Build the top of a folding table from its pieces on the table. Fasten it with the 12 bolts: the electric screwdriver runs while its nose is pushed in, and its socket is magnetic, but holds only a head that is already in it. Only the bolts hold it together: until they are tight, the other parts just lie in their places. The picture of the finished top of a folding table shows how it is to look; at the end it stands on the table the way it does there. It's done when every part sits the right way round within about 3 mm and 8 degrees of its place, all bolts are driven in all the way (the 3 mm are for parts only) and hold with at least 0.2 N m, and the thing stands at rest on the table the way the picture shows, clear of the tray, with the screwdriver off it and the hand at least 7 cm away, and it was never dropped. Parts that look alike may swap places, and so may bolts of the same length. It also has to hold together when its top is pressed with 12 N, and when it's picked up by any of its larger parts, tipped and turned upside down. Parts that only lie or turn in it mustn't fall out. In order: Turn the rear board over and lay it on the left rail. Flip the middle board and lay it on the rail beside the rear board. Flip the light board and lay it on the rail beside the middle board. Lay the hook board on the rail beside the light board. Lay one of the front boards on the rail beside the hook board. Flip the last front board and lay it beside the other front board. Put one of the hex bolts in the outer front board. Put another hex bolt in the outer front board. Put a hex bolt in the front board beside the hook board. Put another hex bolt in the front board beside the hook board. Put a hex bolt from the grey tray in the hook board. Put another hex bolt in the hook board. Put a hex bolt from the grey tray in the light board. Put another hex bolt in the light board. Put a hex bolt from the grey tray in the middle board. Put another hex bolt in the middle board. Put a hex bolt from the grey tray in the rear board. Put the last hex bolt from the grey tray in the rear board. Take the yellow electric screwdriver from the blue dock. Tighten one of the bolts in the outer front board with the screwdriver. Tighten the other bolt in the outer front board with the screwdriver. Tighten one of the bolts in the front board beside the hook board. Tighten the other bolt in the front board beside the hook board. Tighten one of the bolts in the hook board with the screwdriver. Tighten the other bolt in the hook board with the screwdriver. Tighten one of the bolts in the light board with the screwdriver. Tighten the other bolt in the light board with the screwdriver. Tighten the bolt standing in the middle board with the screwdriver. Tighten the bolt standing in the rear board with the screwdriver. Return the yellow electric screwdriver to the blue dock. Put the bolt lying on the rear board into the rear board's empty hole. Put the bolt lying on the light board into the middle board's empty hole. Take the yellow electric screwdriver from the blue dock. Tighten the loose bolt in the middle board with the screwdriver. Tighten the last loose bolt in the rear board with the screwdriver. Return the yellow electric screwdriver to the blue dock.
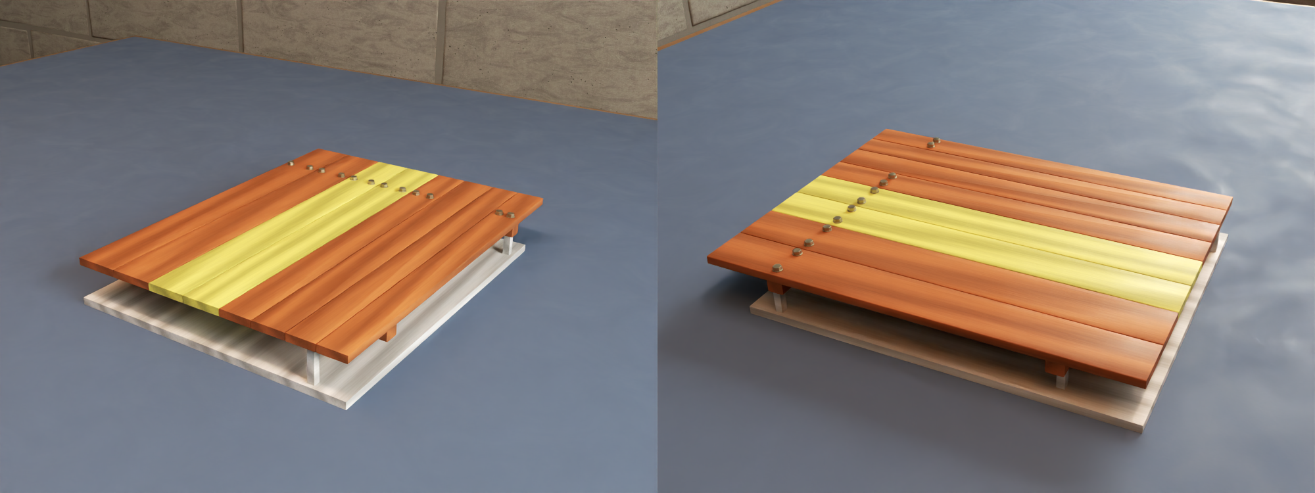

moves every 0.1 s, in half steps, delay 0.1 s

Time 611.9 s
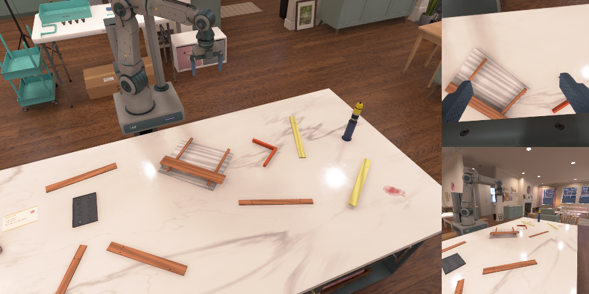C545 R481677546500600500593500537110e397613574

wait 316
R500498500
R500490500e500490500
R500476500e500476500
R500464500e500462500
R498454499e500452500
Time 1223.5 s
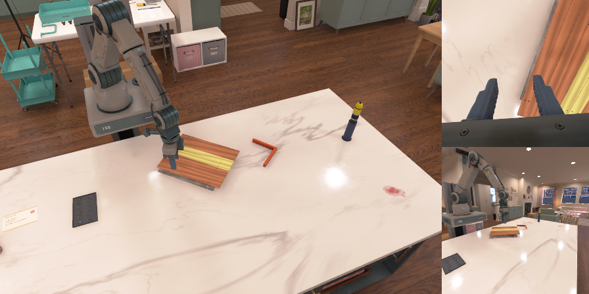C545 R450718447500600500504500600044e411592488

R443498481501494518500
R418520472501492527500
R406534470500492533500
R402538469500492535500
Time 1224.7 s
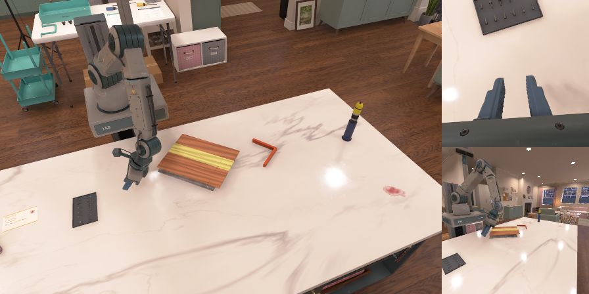C545 R399733430445583494487499599027e423608477

R408536468494490533496
R408534470494490533500
R406534470494492531496
R409536473492492529500
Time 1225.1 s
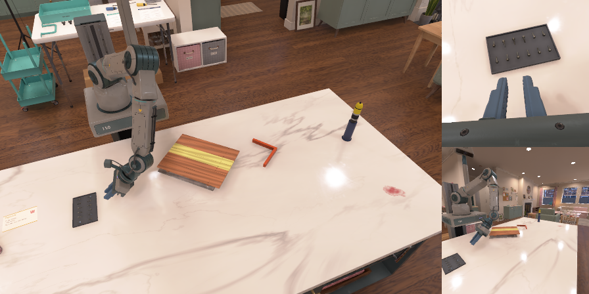C545 R380740423428568487481499598019e433624473

R421538475493492525500
R444540481494494519500
R468544488496496511500
R485542495497498506500
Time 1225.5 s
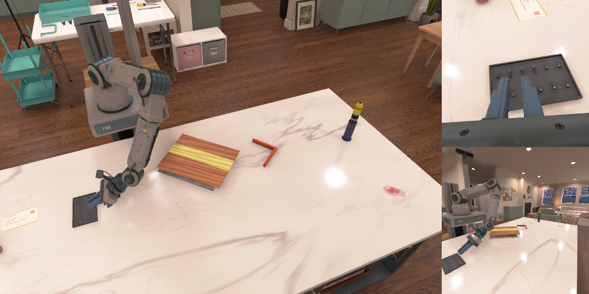C545 R364748418417553481476499597015e439643469

R494538499499498504503
R498526498
R500514500500500500496
hold
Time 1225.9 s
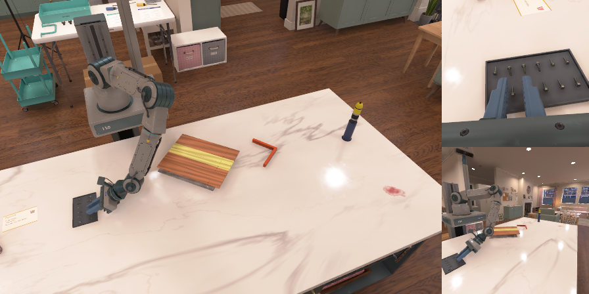C545 R362756417416550479475499597018e441653468

R502500500
hold
hold
hold
R500500500500500500503
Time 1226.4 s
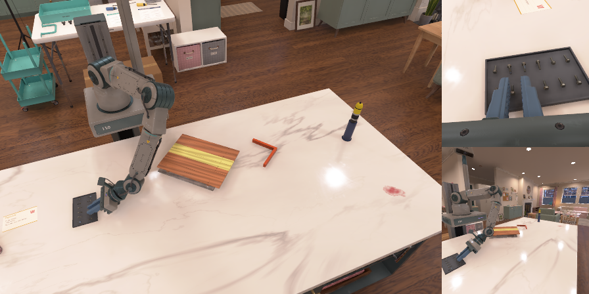C545 R362756417416550479475499597014e441653468

hold
R500500500500500500495
hold
hold
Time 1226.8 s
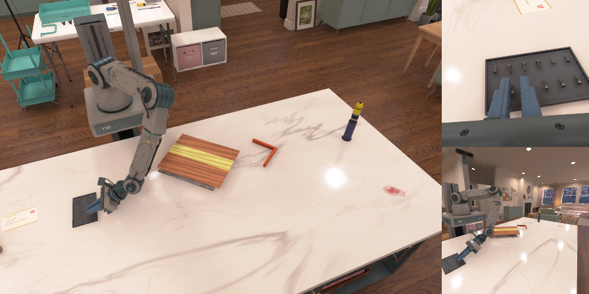C545 R362756417416550479475499597012e441653468

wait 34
R498500498500498498500
R500500492501498496500
R500498492
hold
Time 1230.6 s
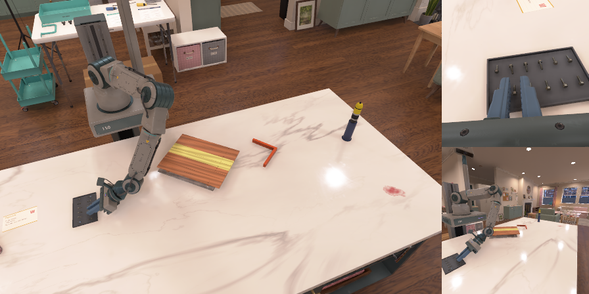C545 R362756416417552479475499597012e440653467

hold
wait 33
R500504500500498500500
R500508500500498502500
R500510498500498502500
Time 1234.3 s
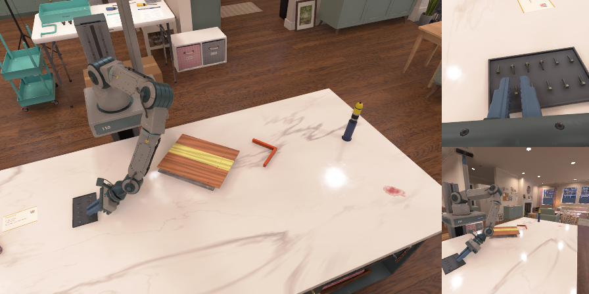C545 R362756416417552478474499597012e440653467

R500510498500498502500
R498508500
R498508502
R500508500
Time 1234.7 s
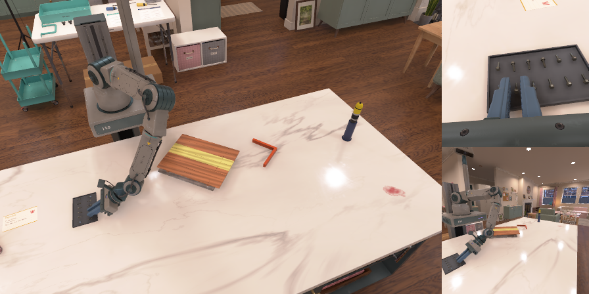C545 R362758416417550477473499596012e441656467

R500506500
hold
hold
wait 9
R500500500500500500488
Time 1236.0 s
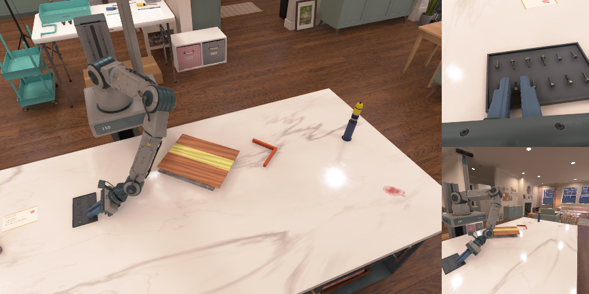C545 R362759416417550477473499596012e441657467

hold
hold
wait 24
R500490500
R500476500
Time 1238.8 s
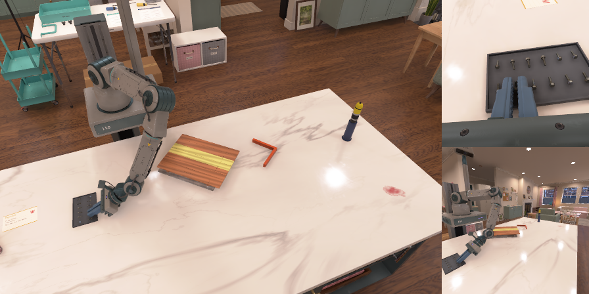C545 R362759416417550477473499596006e441657467

R507456503500498498500
R518442512501498494500
R542446524502494488500
R570464540506490481500
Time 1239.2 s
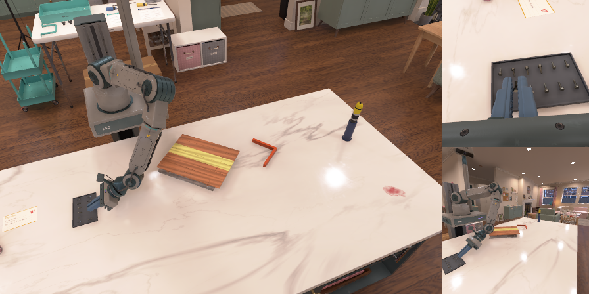C545 R365750417419553476472500596006e441648470

R588482549508488477500
R596492553509488475500
R598500553511488474500
R600500551511488474500
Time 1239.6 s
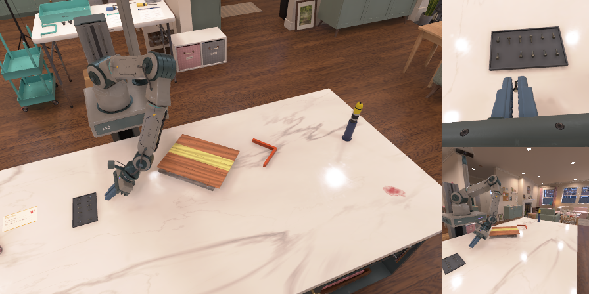C545 R383746428431567472463500593006e443632480

R598500551511488474500
R596502555513488474500
R595502559513488474500
R597502559513488474500
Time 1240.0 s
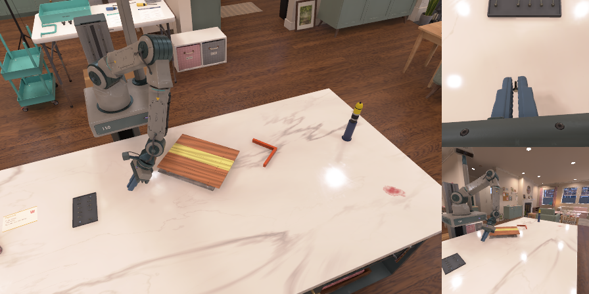C545 R403746439447581473455500589006e441619487

R599502559515488474500
R599500559515488474500
R597498557515488476500
R599500557515488476500
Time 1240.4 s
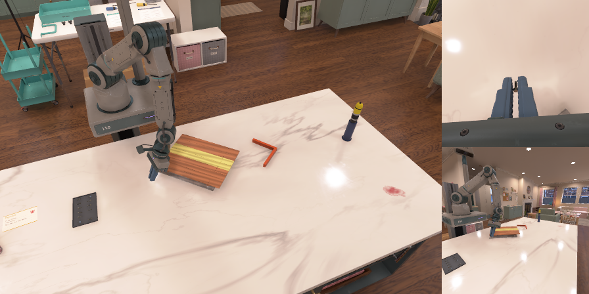C545 R424746451465591478447500585006e437610491

R601500558517488477500
R603498558517488475500
R601496560519488477500
R598494563519488477500
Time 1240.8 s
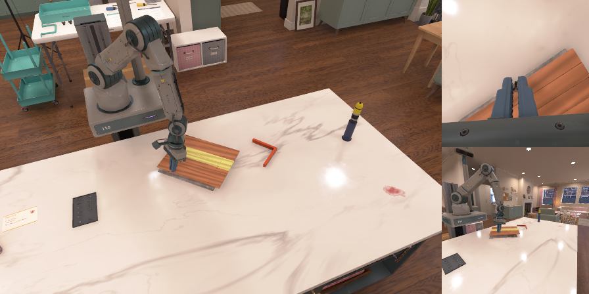C545 R445746464483597486440501580006e433606490

R598496563519488477500
R598498561519486477500
R599498559519486477500
R599498559521488477500
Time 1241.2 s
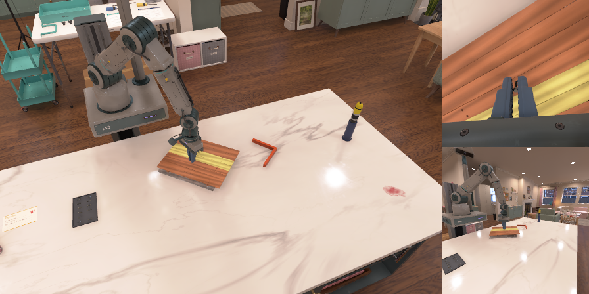C545 R466745477499600498432501573006e430606487

R597496559520488479500
R597496559520488479500
R597496559522488480500
R597494559522488480500
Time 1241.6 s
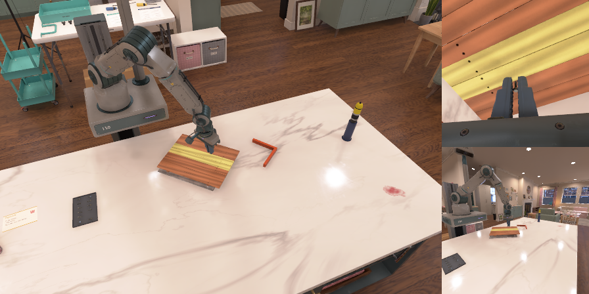C545 R486744489513598512426501567006e430612480

R584498550519490483500
R564508540515492486500
R540518528510494492500
R520526512
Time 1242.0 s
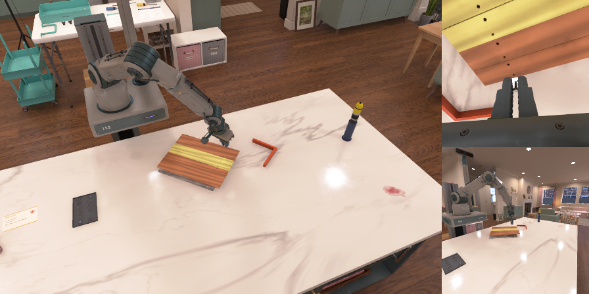C545 R502744499522594526421501562006e432622474

R507522505502500498500
hold
R498502500
hold
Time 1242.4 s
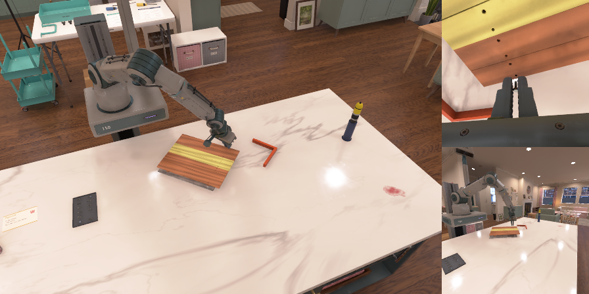C545 R503748500523593527421501562006e434626472

hold
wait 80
R500502500
R500508500
R498512502498502500500
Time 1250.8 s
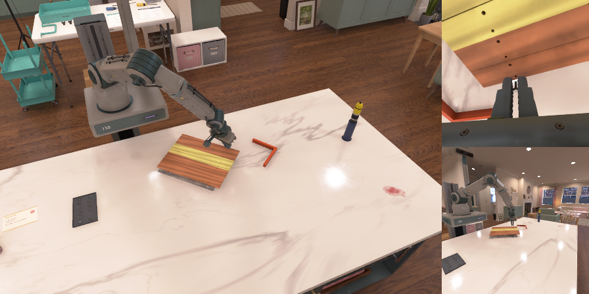C545 R503748500523594527421501562006e434626472

R498510502
hold
hold
R500500498
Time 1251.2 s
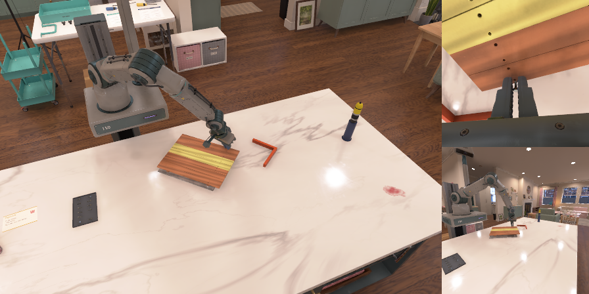C545 R503750501523594526422502562006e435627473

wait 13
R500502500
R500506500
R500510500
hold
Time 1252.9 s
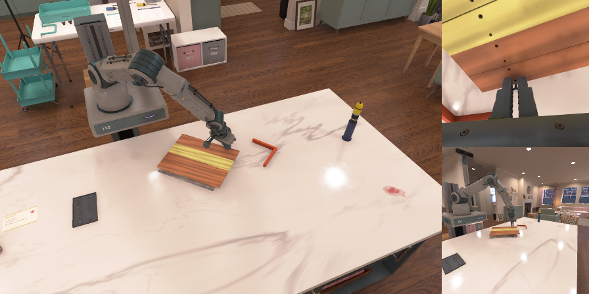C545 R503750500523594526422502562006e435627473

hold
R498500500
hold
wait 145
R500500500500500500514
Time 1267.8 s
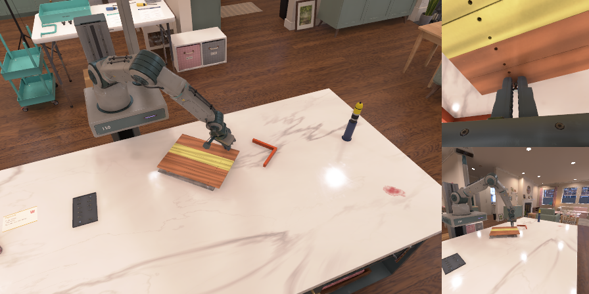C545 R503751500523594526422502562006e436628473

R500500500500500500506
hold
hold
R500496500
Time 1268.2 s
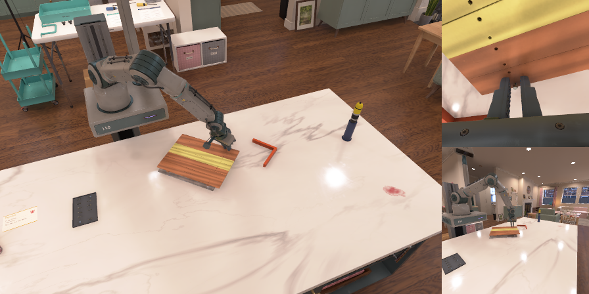C545 R503751500523594526422502562012e436628473

R496484497
R487474492497502504500
R459474478490504508500
R431482467485506514500
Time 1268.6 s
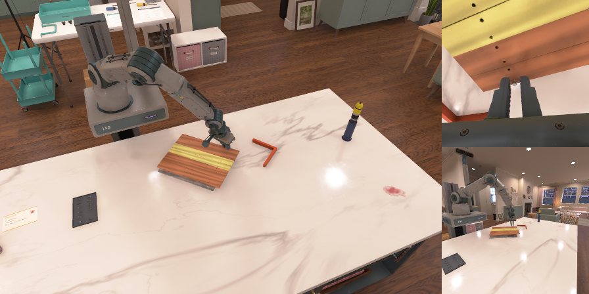C545 R501748499522594524422502563012e434625473

R410494459483508515500
R401502453481508517500
R399506452480508519500
R403504453480510521500
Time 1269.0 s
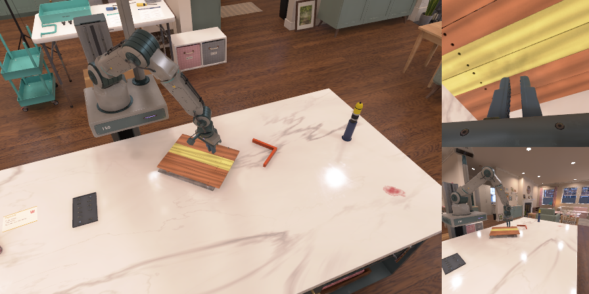C545 R482747490512599511426502567012e432614480

R401502453480510521500
R399502454480510521500
R397502454480508521500
R399500454481508523500
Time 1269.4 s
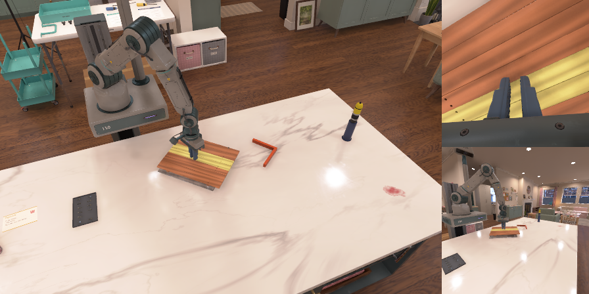C545 R462747481499600497430501572012e432607488

R399500452481510523500
R399502451481510523500
R402504449481508523500
R402504449481508523500
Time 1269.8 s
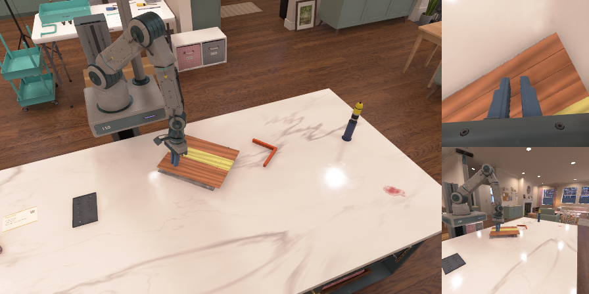C545 R441748471482597485435500576012e435605496

R399502451481510523500
R395498452483510523500
R397496452483508523500
R399498452483508523500
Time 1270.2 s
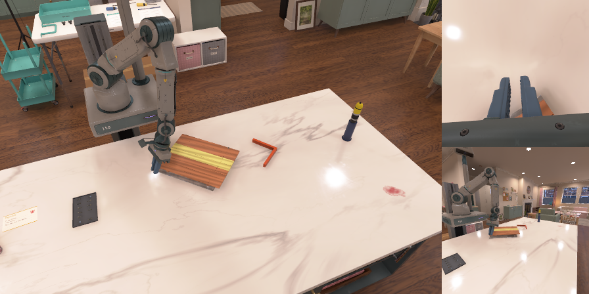C545 R420748460466591475441500580012e442610500

R403500455483510523500
R401502455483510523500
R398500456485510524500
R398498458485508526500
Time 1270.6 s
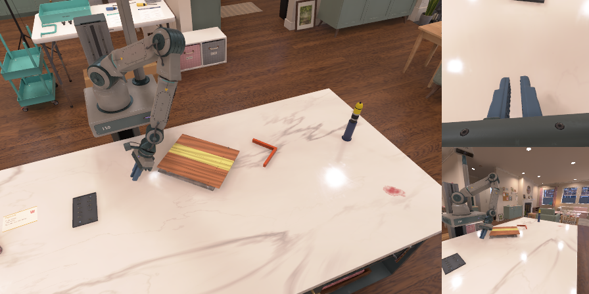C545 R399748451450581468446500584012e450620503

R398498456485508526500
R399500454485508524500
R399498454487510524500
R400498457487510524500
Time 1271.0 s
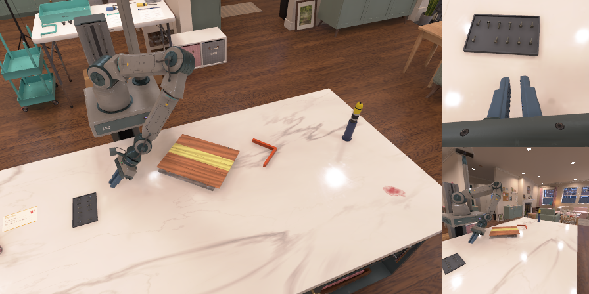C545 R378747442435568465452500588012e457638501

R406498460487508524500
R417504466490508522500
R439520476493506515500
R462534487496504509500
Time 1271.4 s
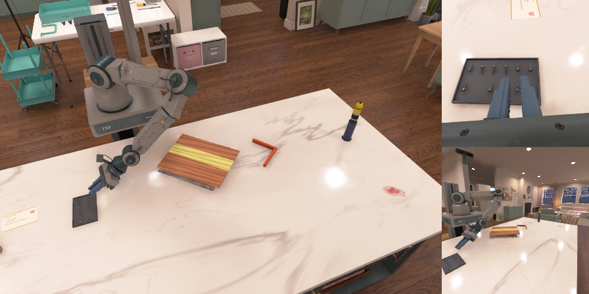C545 R359748434423553465458499591012e459657494

R483538495
R494532497
R498520500
hold
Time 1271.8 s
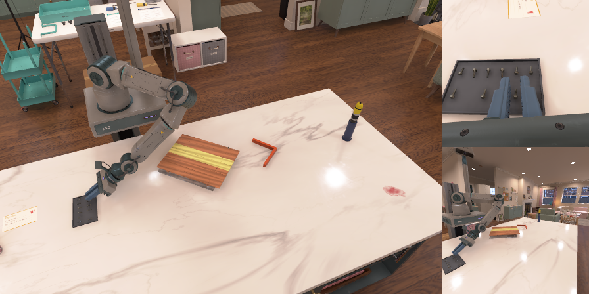C545 R356755433421551465459499591012e458669491

hold
hold
hold
hold
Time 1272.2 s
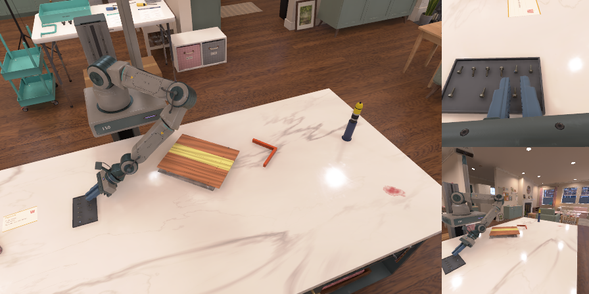C545 R356755433421551465459499591012e458670491

hold
hold
hold
hold
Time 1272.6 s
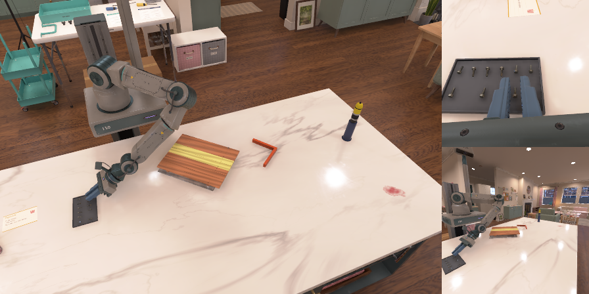C545 R356755433421551465459499591012e458670491

hold
hold
hold
hold
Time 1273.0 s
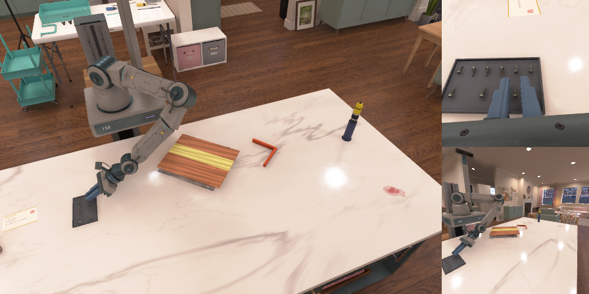C545 R356755433421551465459499591012e458670491

hold
hold
hold
hold
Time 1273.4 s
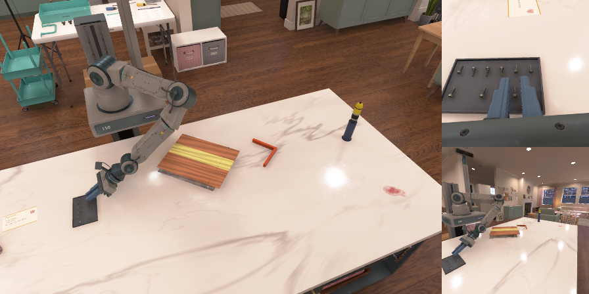C545 R356755433421551465459499591012e458670491

hold
hold
hold
hold
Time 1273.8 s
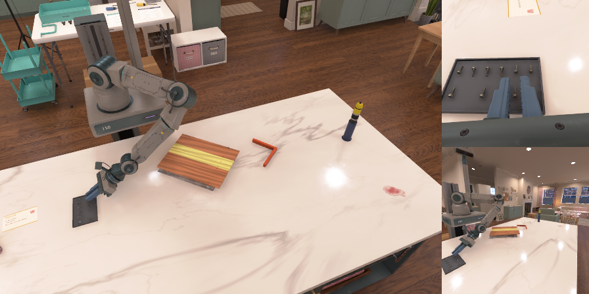C545 R356755433421551465459499591012e458670491

hold
hold
hold
hold
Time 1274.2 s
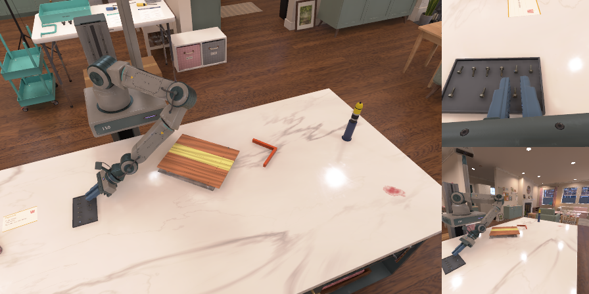C545 R356755433421551465459499591012e458670491

hold
hold
hold
hold
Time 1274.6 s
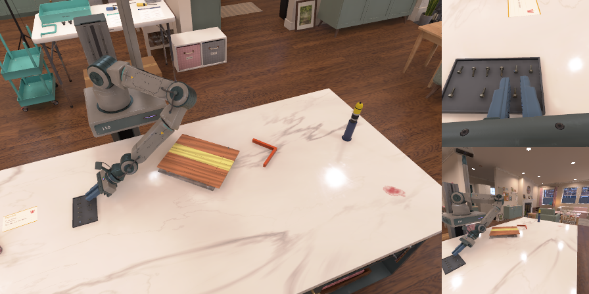C545 R356755433421551465459499591012e458670491

hold
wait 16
R500504500500502500500
R502510498500506500500
R502512498500506500500
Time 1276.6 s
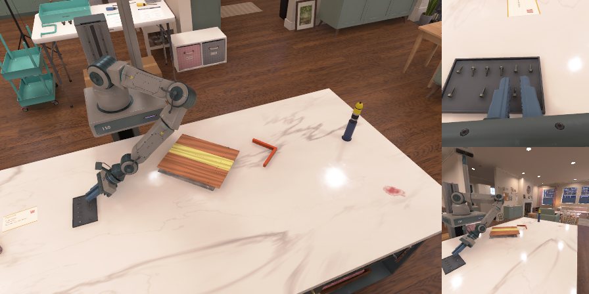C545 R356756433421551466460499592012e458669491

R502510498500506500500
R502510500
R502510500500502500500
R500508500
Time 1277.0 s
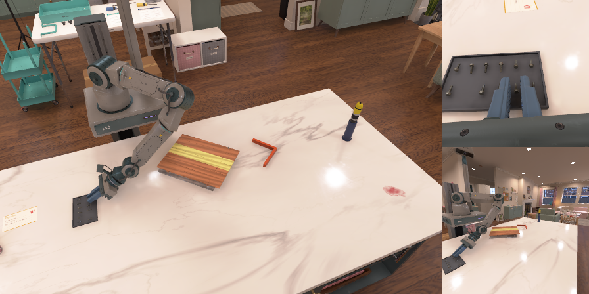C545 R356758433420551469463499593012e456667487

R500506500
R500506500
hold
hold
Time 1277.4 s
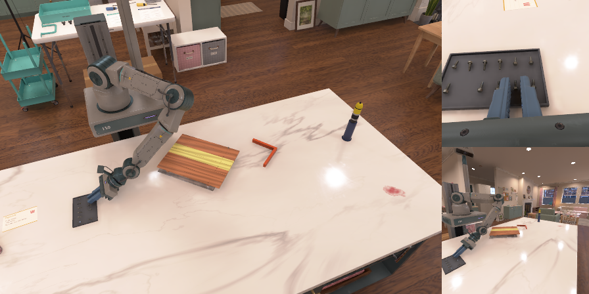C545 R356759433420550469463499593012e455668486

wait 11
R500500500
hold
R500502500
hold
hold
hold
R500504498500500500500
hold
hold
